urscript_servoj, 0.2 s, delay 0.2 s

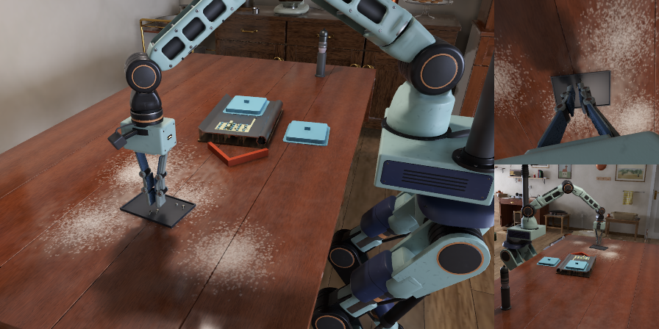R joints -18 52 16 79 -14 51 -54, 556 285 48, 1 4 -100, 100 1 1, 11. Torso joints 305. Base. Camera 111 928 554, 29 -82 -49, -94 -33 0
servoj([-0.3056, 0.9015, 0.2835, 1.3729, -0.2451, 0.8822, -0.9387])
rq_move(235)
set_torso([0.305])
set_base([0.000, 0.000, 0.0000])

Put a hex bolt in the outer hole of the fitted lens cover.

servoj([-0.2939, 0.9050, 0.2834, 1.3886, -0.2491, 0.8650, -0.9534])
set_base([0.000, 0.000, -0.0001])
